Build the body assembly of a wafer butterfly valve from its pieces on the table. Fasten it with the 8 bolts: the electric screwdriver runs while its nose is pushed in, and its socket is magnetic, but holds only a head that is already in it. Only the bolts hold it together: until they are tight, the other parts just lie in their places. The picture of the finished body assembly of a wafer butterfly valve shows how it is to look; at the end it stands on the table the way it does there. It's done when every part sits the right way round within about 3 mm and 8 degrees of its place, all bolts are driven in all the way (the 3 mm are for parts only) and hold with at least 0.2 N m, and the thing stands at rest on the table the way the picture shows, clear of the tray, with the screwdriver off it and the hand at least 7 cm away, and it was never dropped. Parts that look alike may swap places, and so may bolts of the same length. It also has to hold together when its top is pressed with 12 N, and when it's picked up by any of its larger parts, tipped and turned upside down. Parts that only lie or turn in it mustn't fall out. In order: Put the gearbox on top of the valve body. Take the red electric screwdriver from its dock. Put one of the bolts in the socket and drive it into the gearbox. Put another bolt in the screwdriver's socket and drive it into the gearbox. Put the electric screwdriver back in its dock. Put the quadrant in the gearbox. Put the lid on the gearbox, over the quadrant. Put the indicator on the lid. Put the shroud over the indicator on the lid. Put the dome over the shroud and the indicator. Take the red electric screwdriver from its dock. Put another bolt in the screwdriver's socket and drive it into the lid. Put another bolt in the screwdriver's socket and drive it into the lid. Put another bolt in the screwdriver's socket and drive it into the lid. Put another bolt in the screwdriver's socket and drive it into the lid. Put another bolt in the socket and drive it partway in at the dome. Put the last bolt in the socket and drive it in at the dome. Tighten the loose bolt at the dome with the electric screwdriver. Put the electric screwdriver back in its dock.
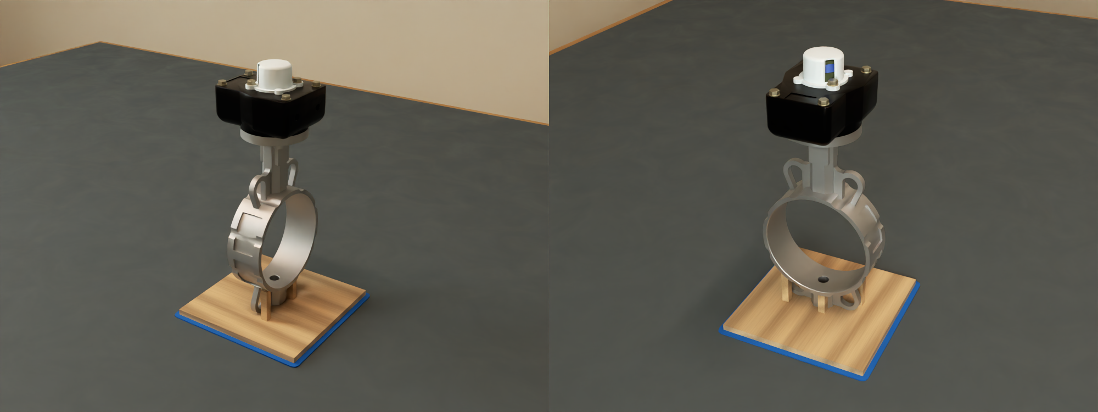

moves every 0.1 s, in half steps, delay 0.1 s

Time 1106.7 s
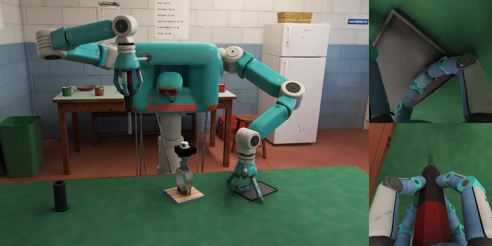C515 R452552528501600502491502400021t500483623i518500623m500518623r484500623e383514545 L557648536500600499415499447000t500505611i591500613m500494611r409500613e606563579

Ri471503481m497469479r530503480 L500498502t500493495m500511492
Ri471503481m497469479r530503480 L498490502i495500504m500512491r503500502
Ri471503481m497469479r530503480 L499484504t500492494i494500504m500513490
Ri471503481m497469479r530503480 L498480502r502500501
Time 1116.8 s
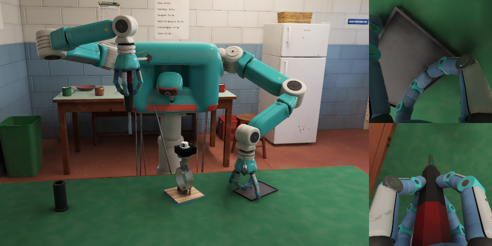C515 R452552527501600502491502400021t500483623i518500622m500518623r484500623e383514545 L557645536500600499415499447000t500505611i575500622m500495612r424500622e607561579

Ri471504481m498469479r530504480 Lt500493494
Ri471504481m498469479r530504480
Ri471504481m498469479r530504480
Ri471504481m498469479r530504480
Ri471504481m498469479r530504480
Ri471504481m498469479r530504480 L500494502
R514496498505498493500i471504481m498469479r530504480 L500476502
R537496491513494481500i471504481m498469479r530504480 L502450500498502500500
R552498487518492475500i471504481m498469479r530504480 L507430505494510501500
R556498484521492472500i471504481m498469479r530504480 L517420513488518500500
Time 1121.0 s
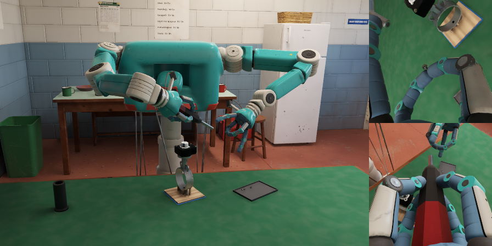C515 R502567512561549562538550422021t500483623i518500622m500518623r484500623e427543539 L540595543432557454455517588000t500505611i575500622m500495611r424500622e629534607

Ri471504481m498469479r530504479 L498496500
Ri471504481m498469479r530504479
Ri471504481m498469479r530504479
Ri471504481m498469479r530504479 L500496502
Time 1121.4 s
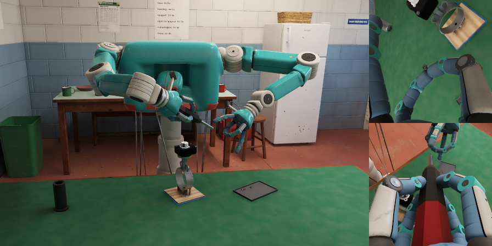C515 R502567512561549562538550422021t500483623i518500622m500518623r484500623e427543539 L538595542432557454455517588000t500505611i575500622m500495611r424500622e628536605

Ri471504481m498469479r530504479
Ri471504481m498469479r530504479
Ri471504481m498469479r530504479
Ri471504481m498469479r530504479
Ri471504481m498469479r530504479
Ri471504481m498469479r530504479
Ri471504481m498469479r530504479
Ri471504481m498469479r530504479
Ri471504481m498469479r530504479
Ri471504481m498469479r530504479 Lt500494495
Ri471504481m498469479r530504479
Ri471504481m498469479r530504479
Ri471504481m498469479r530504479
Ri471504481m498469479r530504479
Ri471504481m498469479r530504479
Ri471504481m498469479r530504479
Ri471504481m498469479r530504479
Ri471504481m498469479r530504479
Ri471504481m498469479r530504479
Ri471504481m498469479r530504479
Ri471504481m498469479r530504479
Ri471504481m498469479r530504479
Ri471504481m498469479r530504479
Ri471504481m498469479r530504479
Ri471504481m498469479r530504479
Ri471504481m498469479r530504479
Ri471504481m498469479r530504479
Ri471504481m498469479r530504479 Lt500494496
Ri471504481m498469479r530504479
Ri471504481m498469479r530504479
Ri471504481m498469479r530504479
Ri471504481m498469479r530504479
Ri471504481m498469479r530504479
Ri471504481m498469479r530504479
Ri471504481m498469479r530504479 Lm500515485
Ri471504481m498469479r530504479
Ri471504481m498469479r530504479
Ri471504481m498469479r530504479
Ri471504481m498469479r530504479
Ri471504481m498469479r530504479
Ri471504481m498469479r530504479
Ri471504481m498469479r530504479
Ri471504481m498469479r530504479
Ri471504481m498469479r530504479
Ri471504481m498469479r530504479
Ri471504481m498469479r530504479
Ri471504481m498469479r530504479
R503492504501502504500i471504481m498469479r530504479
R512490508502508512500i471504481m498469479r530504479
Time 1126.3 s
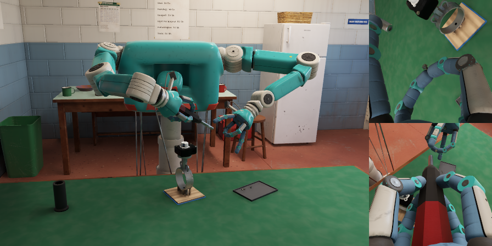C515 R502567512561549562538550422021t500483623i518500622m500518623r484500623e427543539 L539595542432557454455517588000t500505611i575500622m500495611r424500622e629535606

R523486514503514520500i471504481m498469479r530504479
R529484517505518526500i471504481m498469479r530504479
R532484519505518528500i471505481m498469479r530504479
R534484518505518528500i471505481m498469479r530504479
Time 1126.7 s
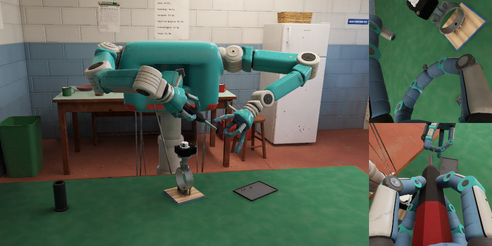C515 R506565514559556558524556421021t500483623i518500622m500518623r484500623e427541538 L539595542432557454455517588000t500505611i575500622m500495611r424500622e629535606

R534484518507518527500i471505481m498469479r530504479
R534484518507518527500i471505481m498469479r530504479
R530488521504516524500i471505481m498469479r530504479
R520492523500514514500i471505481m498469479r530504479
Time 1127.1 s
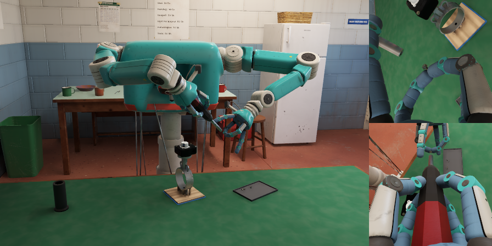C515 R513563518554565553501563422021t500483623i518500622m500518623r484500623e431536538 L539595542432557454455517588000t500505611i575500622m500495611r424500622e629535606

R510498521499508506500i471505481m498469479r530504479
R502498512498504502500i471505481m498469479r530504479
Ri471505481m498469479r530504479
Ri471505481m498469479r530504479
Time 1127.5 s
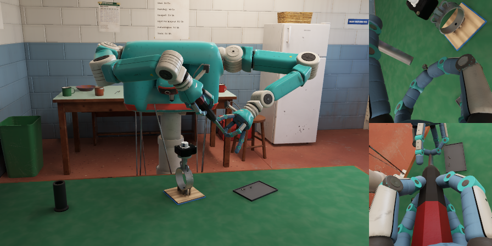C515 R516564521552569549491562422021t500483623i518500622m500518623r484500623e431535538 L538595542432557454455517588000t500505611i575500622m500495611r424500622e629535606

R498494502i471505481m498469479r530504479
Ri471505481m498469479r530504479
Ri471505481m498469479r530504479
Ri471505481m498469479r530504479
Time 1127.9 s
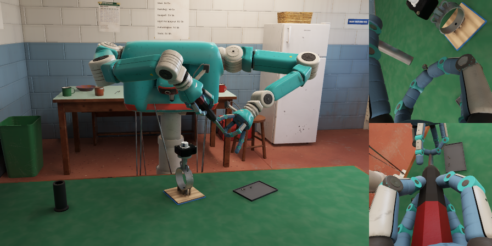C515 R516563521553569549491562422021t500483623i518500622m500518623r484500623e430535538 L539595542432557454455517588000t500505611i575500622m500495611r424500622e629535606

Ri471505481m498469479r530504479
Ri471505481m498469479r530504479
Ri471505481m498469479r530504479
Ri471505481m498469479r530504479
Ri471505481m498469479r530505479
Ri471505481m498469479r530505479 Lm500516484
Ri471505481m498469479r530505479
Ri471505481m498469479r530505479
Ri471505481m498469479r530505479
Ri471505481m498469479r530505479
Ri471505481m498469479r530505479
Ri471505481m498469479r530505479
Ri471505481m498469479r530505479
Ri471505481m498469479r530505479
Ri471505481m498469479r530505479
Ri471505481m498469479r530505479 Lt500494497
Ri471505481m498469479r530505479
Ri471505481m498469479r530505479
Ri471505481m498469479r530505479
Ri471505481m498469479r530505479
Ri471505481m498469479r530505479
Ri471505481m498469479r530505479
Ri471505481m498469479r530505479
Ri471505481m498469479r530505479 L498494500
Ri471505481m498469479r530505479 L498492498
Ri471505481m498469479r530505479 L495490497
Ri471505481m498469479r530505479 L495488497
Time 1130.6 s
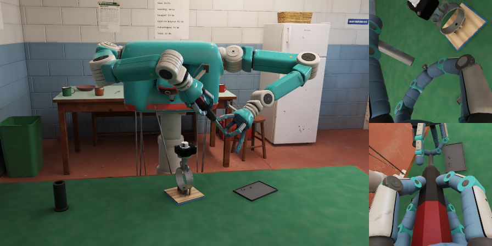C515 R516563521553569549491562422021t500483623i518500622m500518623r484500623e430535538 L538595541432557454455517588000t500505611i575500622m500495612r424500622e628535605

Ri471505481m498469479r530505479 L496488499
Ri471505481m498469479r530505479 L496490499
Ri471505481m498469479r530505479 L496492499
Ri471505481m498469479r530505479 L496492501
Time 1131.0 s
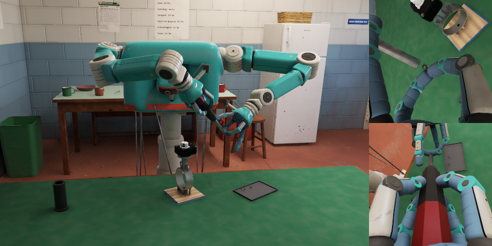C515 R516563521553569549491562422021t500483623i518500622m500518623r484500623e430535538 L537593541432557454455517588000t500505611i575500622m500495612r424500622e628535604

Ri471505481m498469479r530505479 L498492500
Ri471505481m498469479r530505479 L498494502
Ri471505481m498469479r530505479
Ri471505481m498469479r530505479 L498496502
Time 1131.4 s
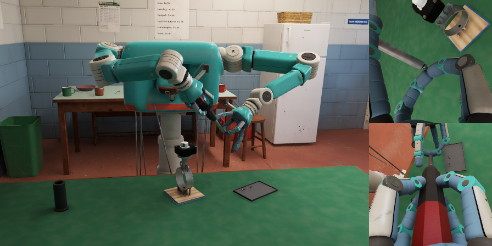C515 R516563521553569549491562422021t500483623i518500622m500518623r484500623e430535538 L537593540432557454455517588000t500505611i575500622m500495612r424500622e628535604

Ri471505481m498469479r530505479
Ri471505481m498469479r530505479 L498494502
Ri471505481m498469479r530505479 L498494500
Ri471505481m498469479r530505479 L500496502m500516483
Ri471505481m498469479r530505479
Ri471505481m498469479r530505479
Ri471505481m498469479r530505479 Lt500495497
Ri471505481m498469479r530505479
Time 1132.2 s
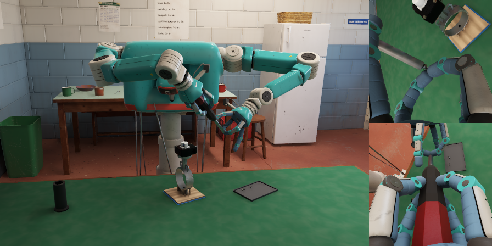C515 R516563521553569549491562422021t500483623i518500622m500518623r484500623e430535538 L537592540432557454455517588000t500505611i575500622m500495611r424500622e628535604

Ri471505481m498469479r530505479
Ri471505481m498469479r530505479
Ri471505481m498469479r530505479
Ri471505481m498469479r530505479
Ri471505481m498469479r530505479
Ri471505481m498469479r530505479
Ri471505481m498469479r530505479
Ri471505481m498469479r530505479
Ri471505481m498469479r530505479
Ri471505481m498469479r530505479
Ri471505481m498469479r530505479
Ri471505481m498469479r530505479
Ri471505481m498469479r530505479
Ri471505481m498469479r530505479
Ri471505481m498469479r530505479
Ri471505481m498469479r530505479
Ri471505481m498469479r530505479
Ri471505481m498469479r530505479
Ri471505481m498469479r530505479
Ri471505481m498469479r530505479
Ri471505481m498469479r530505479
Ri471505481m498469479r530505479
Ri471505481m498469479r530505479
Ri471505481m498469479r530505479
Ri471505481m498469479r530505479
Ri471505481m498469479r530505479
Ri471505481m498469479r530505479
Ri471505481m498469479r530505479
Ri471505481m498469479r530505479
Ri471505481m498469479r530505479
Ri471505481m498469479r530505479
Ri471505481m498469479r530505479
Ri471505481m498469479r530505479
Ri471505482m498469480r530505480
Ri471505482m498469480r530505480
Ri471505481m498469479r530505479
Ri471505482m498469479r530505480 L498496502504500497500
Ri471505482m498469479r530505480 L498494500509498494500
Ri471505482m498469479r530505480 L498494500513496492500
Ri471505482m498469479r530505480 L498494500513496492500
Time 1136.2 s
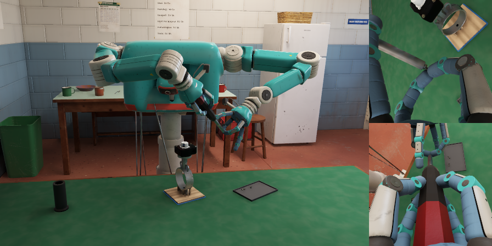C515 R516563521553569549491562422021t500483623i518500623m500518623r484500623e430535538 L537592540435562456454513588000t500505611i575500622m500495611r424500622e627534602

Ri471505481m498469479r530505480 L498496502515496491500
Ri471505481m498469479r530505480 L498496502515496491500
Ri471505481m498469479r530505480 L498496502511496492500
Ri471505481m498469479r530505480 Lm500516482
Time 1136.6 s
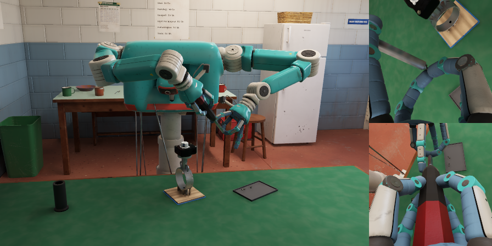C515 R516563521553569549491562422021t500483623i518500623m500518623r484500623e430535538 L537592540440570461452508587000t500505611i575500622m500495611r424500622e626532599

Ri471505481m498469479r530505480 L500494500
Ri471505481m498469479r530505480
Ri471505481m498469479r530505480
Ri471505481m498469479r530505480 L498494502
Ri471505481m498469479r530505480 L498494502
Ri471505481m498469479r530505480
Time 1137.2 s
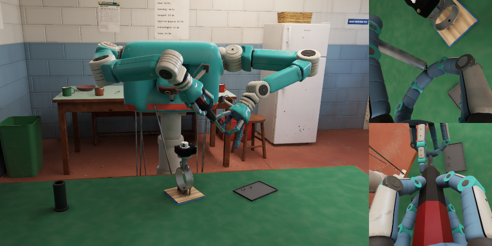C515 R516563521553569549491562422021t500483623i518500623m500518623r484500623e430535538 L537592540440570461452508587000t500505611i575500622m500495611r424500622e626532598

Ri471505481m498469479r530505480 L498494500
Ri471505481m498469479r530505480
Ri471505481m498469479r530505480 L500496502
Ri471505481m498469479r530505480
Ri471505481m498469479r530505480
Ri471505481m498469479r530505480
Ri471505481m498469479r530505480
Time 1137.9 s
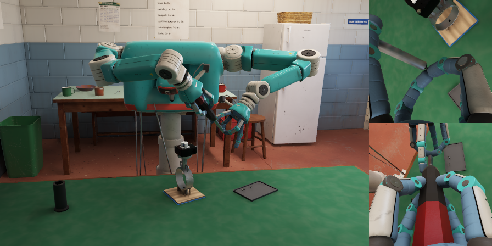C515 R516563521553569549491562422021t500483623i518500623m500518623r484500623e430535538 L537592540440570461452508587000t500505611i575500622m500495611r424500622e626532598

Ri471505481m498469479r530505480
Ri471505481m498469479r530505480
Ri471505481m498469479r530505480
Ri471505481m498469479r530505480
Ri471505481m498469479r530505480
Ri471505481m498469479r530505480 Lt500495498m500517482
Ri471505481m498469479r530505480
Ri471505481m498469479r530505480
Ri471505481m498469479r530505480
Ri471505481m498469479r530505480
Ri471505481m498469479r530505480
Ri471505481m498469479r530505480
Ri471505481m498469479r530505480
Ri471505481m498469479r530505480
Ri471505481m498469479r530505480
Ri471505481m498469479r530505480
Ri471505481m498469479r530505480
Ri471505481m499469479r530505480
Ri471505481m499469479r530505480
Ri471505481m499469479r530505480
Ri471505481m499469479r530505480
Ri471505481m499469479r530505480
Ri471505481m499469479r530505480
Ri471505481m499469479r530505480
Ri471505481m499469479r530505480
Ri471505481m499469479r530505480
Ri471505481m499469479r530505480
Ri471505481m499469479r530505480
Ri471505481m499469479r530505480
Ri471505481m499469479r530505480
Ri471505481m499469479r530505480
Ri471505481m499469479r529505480
Ri471505481m499469479r529505480
Ri471505481m499469479r529505480
Ri471505481m499469479r529505480
Ri471505481m499469479r529505480
Ri471505481m499469479r529505480
Ri471505481m499469479r529505480
Ri471505481m499469479r529505480
Ri471505481m499469479r529505481
Ri471505481m499469479r529505481
R498496502505506503500i471505481m499469479r529505481
R498494502510514508500i471505481m499469479r529505481
R500494502512518512500i471505481m499469479r529505481
R500496502513520514500i471505481m499469479r529505481 Lt500496498
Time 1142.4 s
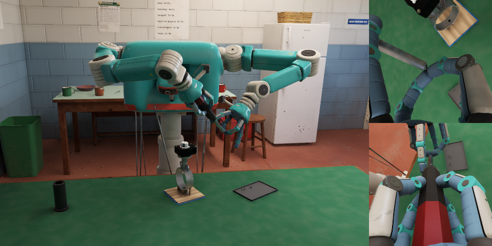C515 R516563521553569549485564425021t500483623i518500623m500518623r484500623e430535538 L537592540440570461452508587000t500505611i575500622m500495612r424500622e626532598

R500496502515520514500i471505481m499469479r529505481
R500496502512518512500i471505481m499469479r529505481
Ri471505481m499469479r529505481
R498496502498498498500i471506481m499469479r529506481
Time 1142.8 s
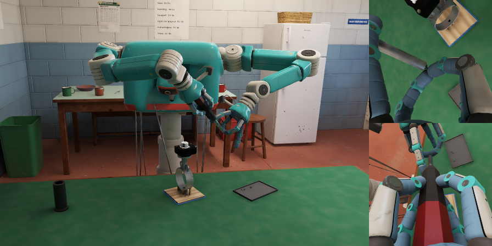C515 R516563521553570548469569435021t500483623i518500623m500518623r484500623e430535538 L537592540440570461452508587000t500505611i575500622m500495612r424500622e626532598

R498496502497494496500i471506481m499469479r529506481 Lm500516482
Ri471506481m499469479r529506481 Lt500497498i501500500m500514486
Ri471506481m499469479r529506481 Li502500499r499500499
Ri471506481m499469479r529506481 Lt500496498i503500499r498500499
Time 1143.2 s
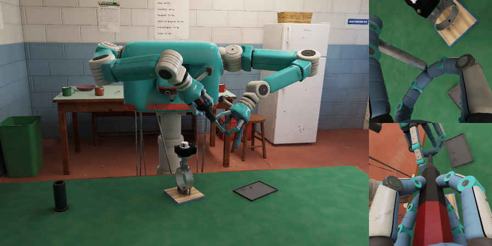C515 R516564521553570549470569434021t500483623i518500623m500518623r484500623e430535538 L537592540440570461452508587000t500505611i576500622m500495611r424500622e626532598

Ri471506481m499469479r529506481 Lt500495497i502500499m500515485
Ri471506481m499469479r529506481 Li501500500m500515484r499500500
Ri471506481m499469479r529506481 Lt500494497i499500500m500516484r501500500
Ri471506481m499469479r529506481
Ri471506481m499469479r529506481
Ri471506481m499469479r529506481 Li498500501r501500500
Ri471506481m499469479r529506481 Lm500516483
Ri471506481m499469479r529506481 Lr501500501
Ri471506481m499469479r529506481
Ri471506481m499469479r529506481
Ri471506481m499469479r529506481
Ri471506481m499469479r529506481
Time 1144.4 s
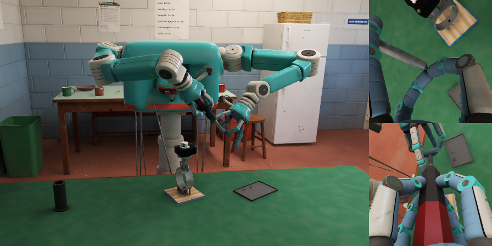C515 R516563521553570549470569434021t500483623i518500622m500518623r484500623e430535538 L537592540440570461452508587000t500505611i575500622m500495612r425500622e626532598

Ri471506481m499469479r529506481
Ri471506481m499469479r529506481
Ri471506481m499469479r529506481
Ri471506481m499469479r529506481
Ri471506481m499469479r529506481
Ri471506481m499469479r529506481
Ri471506481m499469479r529506481
Ri471506481m499469479r529506481
Ri471506481m499469479r529506481
Ri471506481m499469479r529506481
Ri471506481m499469479r529506481
Ri471506480m499469479r529506481
Ri471506480m499469479r529506481
Ri471506481m499469479r529506481
Ri471506481m499469479r529506481
Ri471506481m499469479r529506481
Ri471506481m499469479r529506481 Lt500495497
Ri471506481m499469479r529506481
Ri471506481m499469479r529506481
Ri471506481m499469479r529506481
Ri471506481m499469479r529506481
Ri471506481m499469479r529506481
Ri471506481m499469479r529506481
Ri471506481m499469479r529506481 Lt500496498m500515484
Ri471506481m499469479r529506481 Lm500514485
Ri471506481m499469479r529506481 L498496500m500514486
Ri471506481m499469479r529506481 L498494500m500513487
Ri471506481m499469479r529506481 Lt500498499m500509492
Ri471506481m499469479r529506481 L498496502t500499500m500502498
Ri471506481m499469479r529506481 L498496502t500501500m500499500
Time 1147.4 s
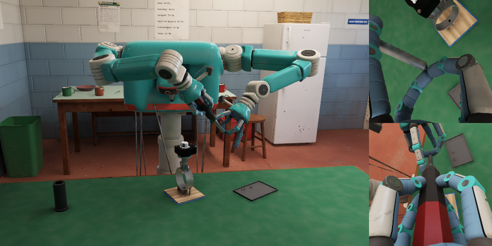C515 R516563521553570549470569434021t500483623i518500622m500518623r484500623e430535538 L537592540440570461452508587000t500505611i575500622m500495612r425500622e626532598

Ri471506481m499469479r529506481 Lt500502499m500497500
Ri471506481m499469479r529506481 Lt500504499m500496500
R500494502i471506481m499469479r529506481 Lt500505499i507500497m500494500r493500496
Ri471506481m499469479r529506481 Lt500504500i512500494r488500493
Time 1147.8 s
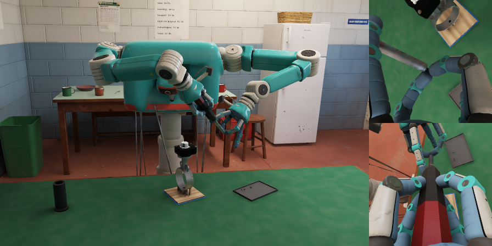C515 R516564521553570549470569434021t500483623i518500622m500518623r484500623e430535538 L536592540440570461452508587004t500509611i576500622m500492611r424500622e626532598

Ri471506481m499469479r529506481 Li512500493r487500492
Ri471506481m499469479r529506481 Li509500494r487500491
Ri471506481m499469479r529506481 Li505500496r489500492
Ri471506481m499469479r529506481 Li511500491
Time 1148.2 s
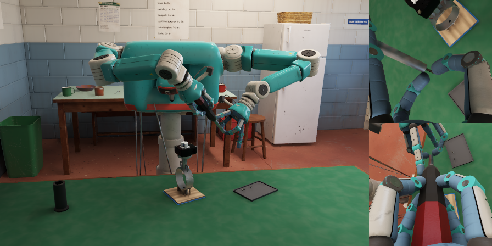C515 R516564521553570549470569434021t500483623i518500622m500518623r484500623e430535538 L536592540440570461452508587009t500511611i586500617m500489611r411500614e626532598

Ri471506481m499469479r529506481 L500498502
Ri471506481m499469479r529506481 L503500504i509500492r498500498
Ri471506481m499469479r529506481 L503500506i503500497
Ri471506481m499469479r529506481 L503500506i502500498r499500499
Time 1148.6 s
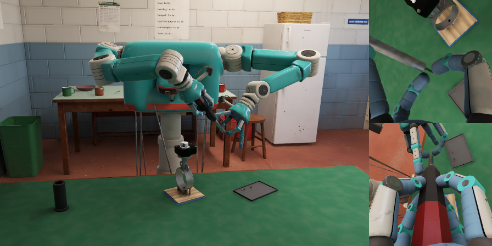C515 R516564521553570549470569434021t500483623i518500622m500518623r484500623e430535538 L537593540440570461452508587009t500511611i595500610m500489611r405500609e626532598

Ri471506481m499469479r529506481 L503502506i503500497
Ri471506481m499469479r529506481 L503502506i503500497
Ri471506481m499469479r529506481 L501500504i503500497
Ri471506481m499469479r529506481 Li503500497
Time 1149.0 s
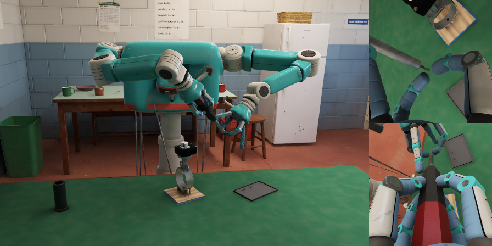C515 R516563521553570549470569434021t500483623i518500622m500518623r484500623e430535538 L538594541440570461452508587009t500511611i593500611m500489611r404500608e627532599

Ri471506481m499469479r529506481
Ri471506481m499469479r529506481
Ri471506481m499469479r529506481
Ri471506481m499469479r529506481
Ri471506481m499469479r529506481
Ri471506481m499469479r529506481
Ri471506481m499469479r529506481
Ri471506481m499469479r529506481 L500496502
Ri471506481m499469479r529506481
Ri471506481m499469479r529506481
Ri471506481m499469479r529506481
Ri471506481m499469479r529506481
Ri471506481m499469479r529506481
Ri471506481m499469479r529506481
Ri471506481m499469479r529506481
Ri471506481m499469479r529506481
Ri471506481m499469479r529506481
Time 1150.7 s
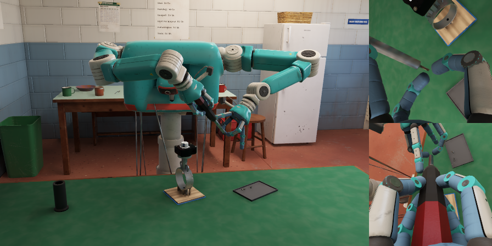C515 R516563521553570549470569434021t500483623i518500622m500518623r484500623e430535538 L537594541440570461452508587009t500511611i593500611m500489611r404500608e627532599

Ri471506481m499469479r529506481
Ri471506481m499469479r529506481
Ri471506481m499469479r529506481
Ri471506481m499469479r529506481
Ri471506481m499469479r529506481
Ri471506481m499469479r529506481
Ri471506481m499469479r529506481
Ri471506481m499469479r529506481
Ri471506481m499469479r529506481
Ri471506481m499469479r529506481
Ri471506481m499469479r529506481
Ri471506481m499469479r529506481
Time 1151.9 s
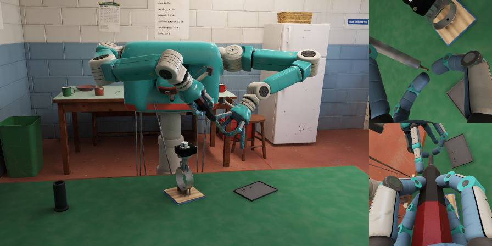C515 R516563521553570549470569434021t500483623i518500622m500518623r484500623e430535538 L537594541440570461452508587009t500511611i593500611m500489611r404500608e627532599

Ri471506481m499469479r529506481
Ri471506481m499469479r529506481
Ri471506481m499469479r529506481
Ri471506481m499469479r529506481
Ri471506481m499469479r529506481
Ri471506481m499469479r529506481
Ri471506481m499469479r529506481
Ri471506481m499469479r529506481
Ri471506481m499469479r529506481
Ri471506481m499469479r529506481
Ri471506481m499469479r529506481
Ri471506481m499469479r529506481
Ri471506481m499469479r529506481
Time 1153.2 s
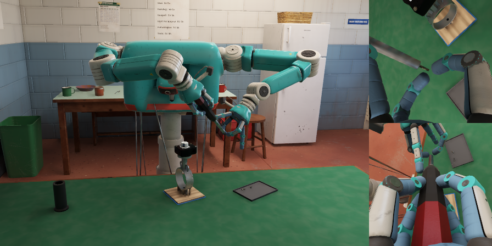C515 R516564521553570549470569434021t500483623i518500622m500518623r484500623e430535538 L537594541440570461452508587009t500511611i593500611m500489611r404500608e627532599

R491490504493500505500i471506481m499469479r529506481 L508488511
R481484507484500515500i471506481m499469479r529506481 L518476523502502498500t500502500m500498500
R475478508478500522500i471506481m499469479r529506481 L524492522504506489500t500507500m500494500
R473474509476500525500i471506481m499469479r529506481 L526526510506512479500t500506500
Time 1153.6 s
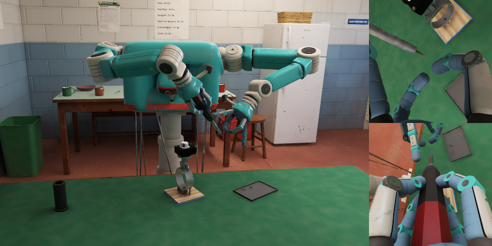C515 R514562522547577543465561429021t500483623i518500622m500518623r484500623e428532538 L540591544441571462453508588011t500512611i593500611m500488611r404500608e627529602

R470478505476500527500i471506481m499469479r529506481 L526552499510516474500
R470478503476500527500i471506481m499469479r529506481 L525560494511518472500
R470480505476500527500i471506481m499469479r529506481 L523562494511518470500
R471480507476500525500i471506481m499469479r529506481 L523562492509518470500
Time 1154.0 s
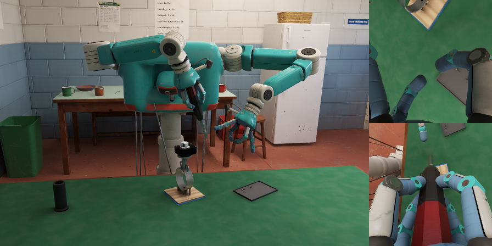C515 R507559522531591528455540420021t500483623i518500622m500518623r484500623e426523537 L546603543452584474466509593021t500517611i593500611m500483611r404500608e626530598

R471480507476500525500i471506481m499469479r529506481 L522562488509518470500
R471480507476500527500i471506481m499468478r529506481e499452508 L520562488511518470500
R473484507476500527500i471506481m499468478r529506481 L518562489511516470500e466524447
R473490507476500525500i471506481m499468478r529506481 L516562489509516470500
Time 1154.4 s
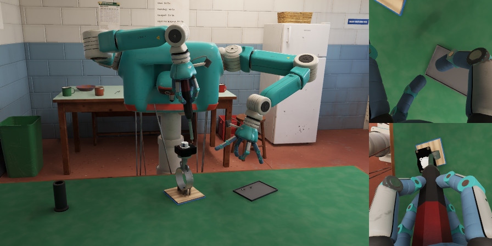C515 R500556523512599511450515415021t500483623i518500622m500518623r484500623e425514538 L551618541470594486481508598022t500517611i593500611m500483611r404500608e621536588

R481502505483500517500i471506481m499469479r529506481 L518564489509518470500
R491518506i471506481m499469479r529506481 L520564488511518470500
R499518504498500502500i471506481m499468478r529506481 L521564490509516472500
Ri471506481m499468478r529506481 L517566493508514474500
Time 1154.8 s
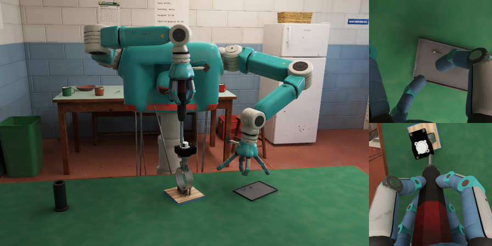C515 R497559523502600501449502414021t500483623i518500622m500518623r484500623e425510539 L556633538490599497495503600022t500517611i593500611m500483611r404500608e613542578

Ri471506481m499468478r529506481 L512558498505508483500
Ri471506481m499469478r529506481 L504546499
Ri471506481m499469478r529506481 L500528502
Ri471506481m499468478r529506481 L500510502
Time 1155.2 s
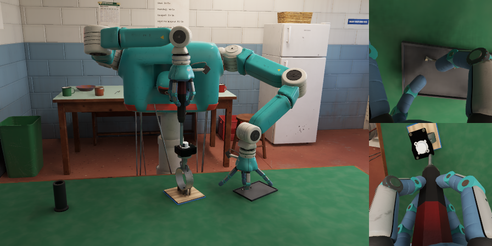C515 R497560523502600501449501414021t500483623i518500622m500518623r484500623e425510539 L558645538500600500500500600022t500517611i593500611m500483611r404500608e606550573

Ri471506481m499468478r529506481
Ri471506481m499469479r529506481
Ri471506481m499469479r529506481
Ri471506481m499469478r529506481
Ri471506481m499468478r529506481
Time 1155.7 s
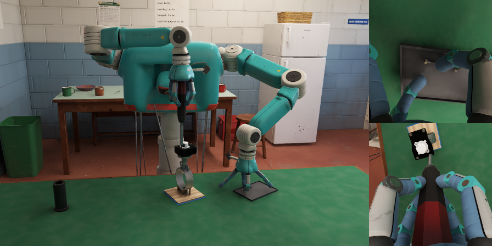C515 R497560523502600501449502414021t500483623i518500622m500518623r484500623e425510539 L558645538500600500500500600022t500517611i593500611m500483611r404500608e606551573

Ri471506481m499468478r529506481
Ri471506481m499469479r529506481
Ri471506481m499469479r529506481
Ri471506481m499469478r529506481
Ri471506481m499468478r529506481
Ri471506481m499468478r529506481
Ri471506481m499469479r529506481
Ri471506481m499469479r529506481
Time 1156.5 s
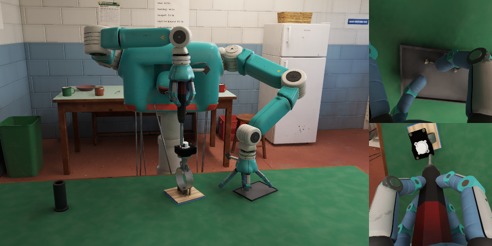C515 R497560523502600501449502414021t500483623i518500622m500518623r484500623e425510539 L558645538500600500500500600022t500517611i593500611m500483611r404500608e606551573

Ri471506481m499469478r529506481
Ri471506481m499468478r529506481
Ri471506481m499468478r529506481
Ri471506481m499469479r529506481
Ri471506481m499469479r529506481
Ri471506481m499469478r529506481
Ri471506481m499468478r529506481
Ri471506481m499468478r529506481
Ri471506481m499469479r529506481
Ri471506481m499469479r529506481
